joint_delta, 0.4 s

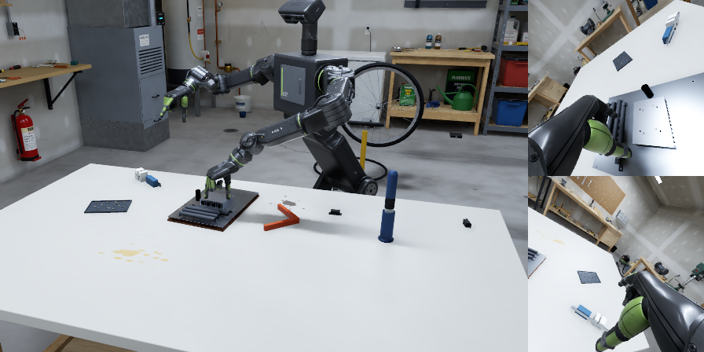R joints 44 61 -37 122 46 -61 37, 520 -239 1018, 33 9 -94, 91 24 34, 72, tips 15 -12 123, 15 106 123, 6 43 75, -10 40 66, -21 39 59. L joints 84 47 -112 97 46 -31 51, 548 178 836, 8 -3 -100, -89 45 -9, 41, tips 15 -9 128, 15 -85 128, 6 -44 69, -10 -40 62, -21 -39 55. Torso joints 423. Base. Camera 1229 1495 1476, -52 -78 -36, -83 55 0

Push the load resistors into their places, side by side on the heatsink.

R500499499499499500500501t500500500i500501500m500500500r500500500l500500499 L412524594565317342727496t500497500i500503500m500500495r500499496l500500497 B500500500
